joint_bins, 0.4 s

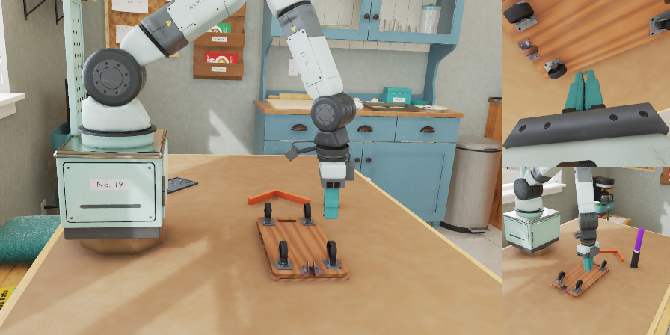R joints 1 47 -16 110 37 25 -32, 461 -125 107, 8 4 -100, 23 97 5, 6. Camera 144 -1026 453, 14 95 -26, 99 -14 4

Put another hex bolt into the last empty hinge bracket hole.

150 152 111 107 127 150 147 0
